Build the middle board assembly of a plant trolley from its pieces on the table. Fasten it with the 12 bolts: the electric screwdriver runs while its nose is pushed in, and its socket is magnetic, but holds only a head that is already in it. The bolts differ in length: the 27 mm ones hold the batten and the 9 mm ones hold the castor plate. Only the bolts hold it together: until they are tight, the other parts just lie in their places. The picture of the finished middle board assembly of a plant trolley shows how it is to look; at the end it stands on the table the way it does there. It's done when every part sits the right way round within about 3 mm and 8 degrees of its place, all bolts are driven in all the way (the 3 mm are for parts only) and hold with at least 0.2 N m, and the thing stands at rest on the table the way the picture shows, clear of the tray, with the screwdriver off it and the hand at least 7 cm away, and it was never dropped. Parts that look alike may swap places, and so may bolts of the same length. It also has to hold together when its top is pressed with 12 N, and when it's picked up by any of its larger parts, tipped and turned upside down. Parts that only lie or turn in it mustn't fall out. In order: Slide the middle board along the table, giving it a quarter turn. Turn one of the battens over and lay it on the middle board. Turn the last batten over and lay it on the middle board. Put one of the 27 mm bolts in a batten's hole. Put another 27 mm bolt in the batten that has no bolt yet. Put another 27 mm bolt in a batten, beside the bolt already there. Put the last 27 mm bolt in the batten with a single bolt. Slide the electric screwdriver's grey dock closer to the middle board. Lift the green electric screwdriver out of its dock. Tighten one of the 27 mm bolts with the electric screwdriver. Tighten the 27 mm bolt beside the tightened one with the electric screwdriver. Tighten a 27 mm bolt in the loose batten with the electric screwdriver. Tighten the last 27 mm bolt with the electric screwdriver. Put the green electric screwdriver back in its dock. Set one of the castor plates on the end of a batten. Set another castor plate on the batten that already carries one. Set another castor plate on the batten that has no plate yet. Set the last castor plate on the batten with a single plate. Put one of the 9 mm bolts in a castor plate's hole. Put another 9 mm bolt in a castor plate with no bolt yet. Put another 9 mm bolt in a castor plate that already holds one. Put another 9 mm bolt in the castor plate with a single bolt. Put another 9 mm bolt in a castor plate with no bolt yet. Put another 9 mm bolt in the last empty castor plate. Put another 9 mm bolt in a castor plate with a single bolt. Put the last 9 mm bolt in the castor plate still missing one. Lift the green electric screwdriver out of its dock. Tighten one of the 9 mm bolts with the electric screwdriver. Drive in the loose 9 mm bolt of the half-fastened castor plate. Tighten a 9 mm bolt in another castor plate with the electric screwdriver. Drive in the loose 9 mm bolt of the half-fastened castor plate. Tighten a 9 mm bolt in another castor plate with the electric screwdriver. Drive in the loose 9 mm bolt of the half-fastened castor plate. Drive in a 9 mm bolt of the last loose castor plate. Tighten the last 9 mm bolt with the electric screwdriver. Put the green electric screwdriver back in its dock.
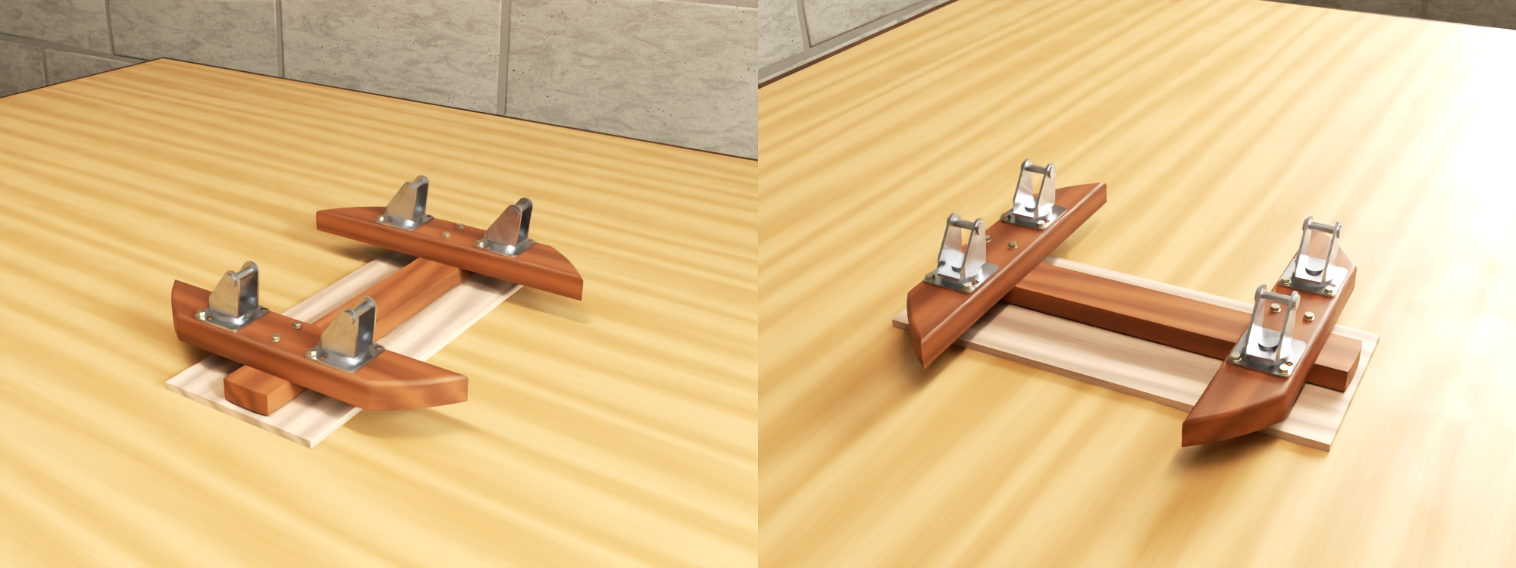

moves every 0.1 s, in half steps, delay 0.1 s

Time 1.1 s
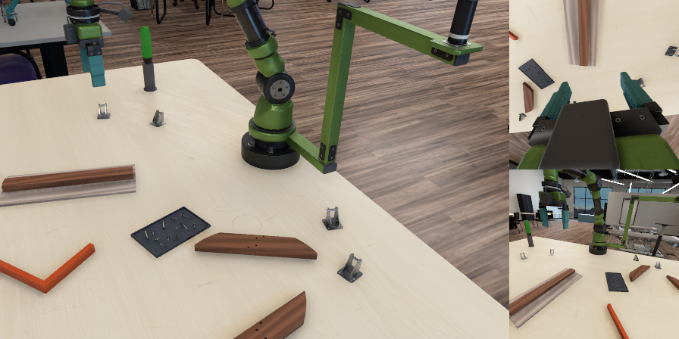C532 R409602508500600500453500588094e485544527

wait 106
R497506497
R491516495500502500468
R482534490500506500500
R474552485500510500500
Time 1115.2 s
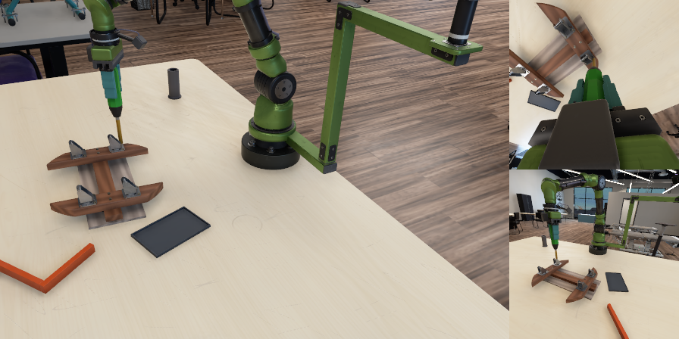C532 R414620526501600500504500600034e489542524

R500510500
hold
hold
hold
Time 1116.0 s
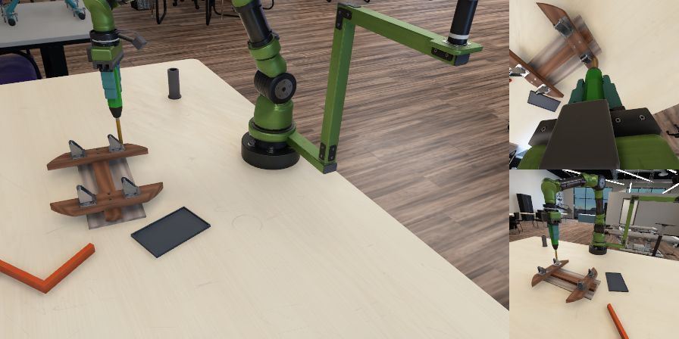C532 R414620525501600500504500600034e489542524

hold
R501510498
hold
R502510501
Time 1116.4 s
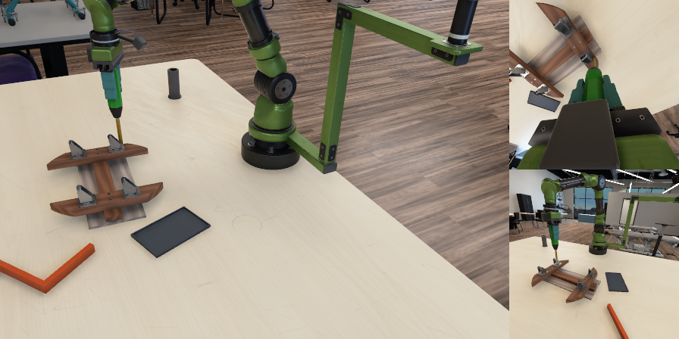C532 R414620525500600500504500600034e489542524

hold
hold
hold
hold
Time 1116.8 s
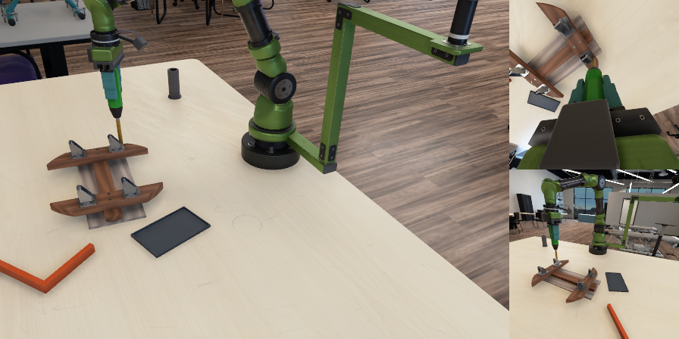C532 R414621526500600499504501600034e489542524

hold
hold
hold
hold
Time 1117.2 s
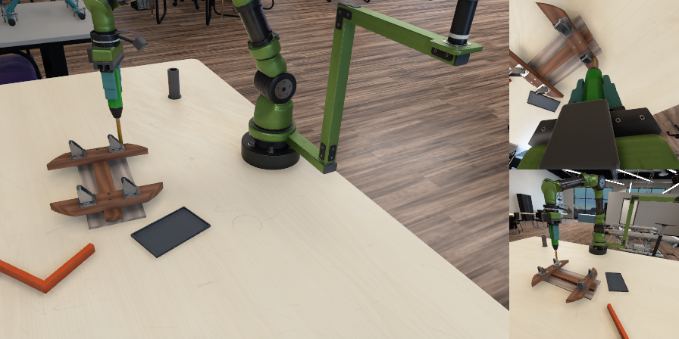C532 R414621526500600499504501600034e489542524

hold
hold
hold
hold
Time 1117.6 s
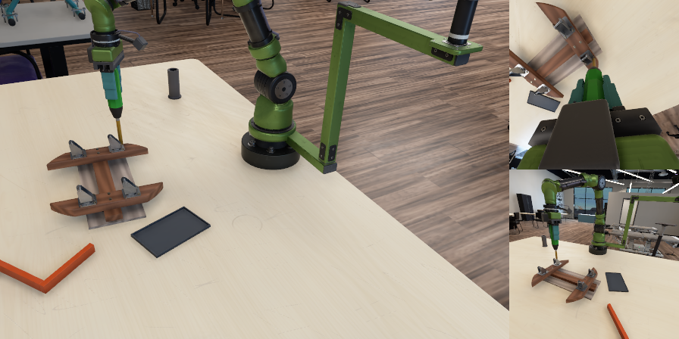C532 R414621526500600500503500600034e489542524

hold
hold
hold
hold
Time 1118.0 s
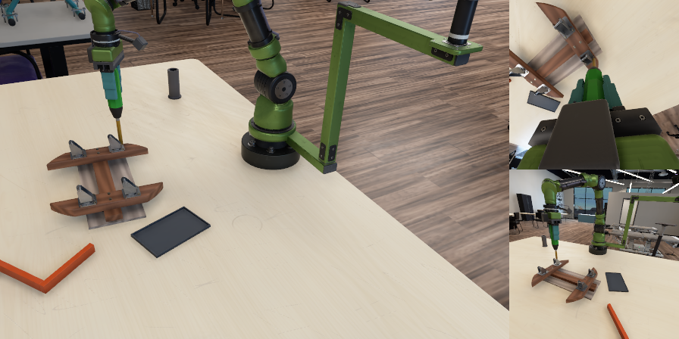C532 R414621526500600500503500600034e489542524

hold
hold
hold
hold
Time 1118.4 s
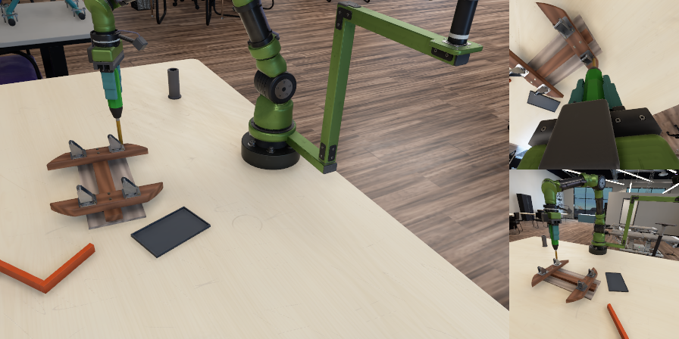C532 R414621526500600500503500600034e489542524

hold
hold
hold
hold
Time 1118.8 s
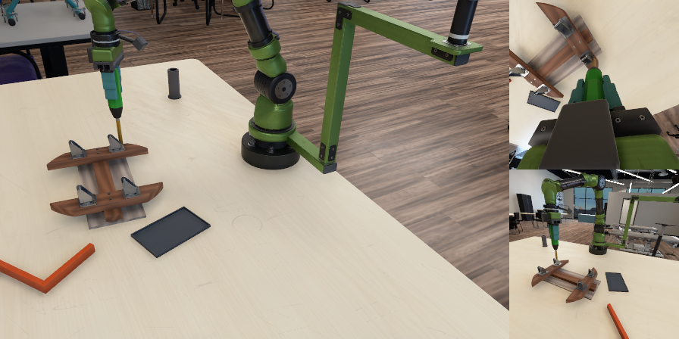C532 R414621526500600500503500600034e489542524

hold
hold
hold
hold
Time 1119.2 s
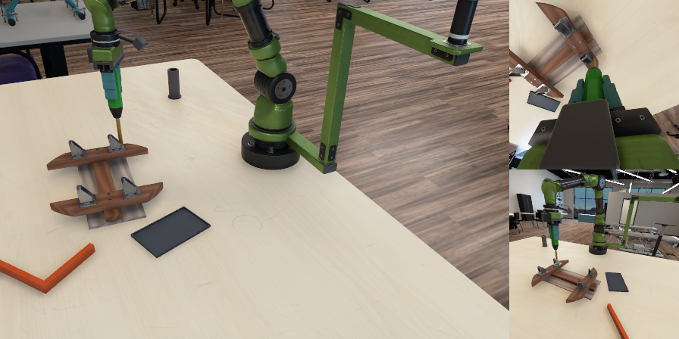C532 R414621526500600500503500600034e489542524

hold
hold
hold
hold
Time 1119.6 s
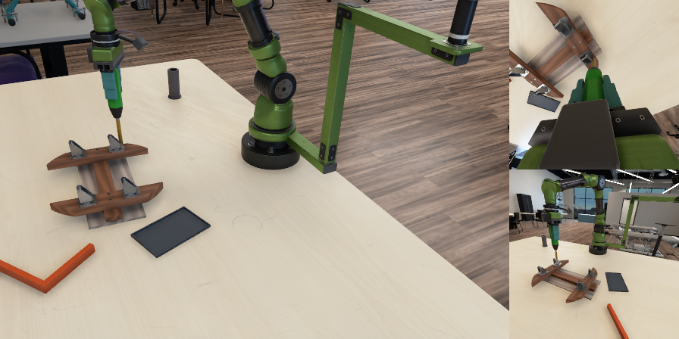C532 R414621526500600500503500600034e489542524

hold
hold
hold
hold
